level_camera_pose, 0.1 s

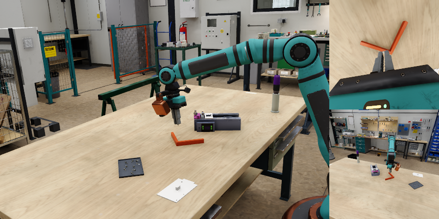R 36 501 1391, 12 99 -9, 71 -15 -69, 6. Base. Camera 1361, -1 30 95, 100 5 0
R509625598512599491571485431006 B500500500

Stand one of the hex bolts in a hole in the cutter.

R519623612524597506563489423000
